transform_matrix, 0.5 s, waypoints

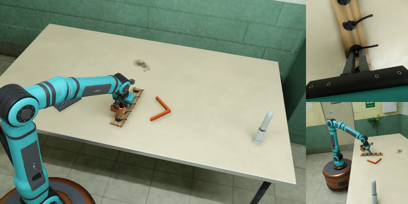R 679 -7 29, 29 7 -96, 28 -96 1, 12. Base. Camera -185 -754 1199, 59 39 -71, 59 -80 5
matrix: 0.917 0.277 0.287 0.679 0.267 -0.961 0.074 -0.007 0.296 0.009 -0.955 0.029; gripper: 0.012
base: 0.000 0.000 0.000

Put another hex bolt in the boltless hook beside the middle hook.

matrix: 0.917 0.277 0.288 0.675 0.267 -0.961 0.073 -0.007 0.297 0.010 -0.955 0.043
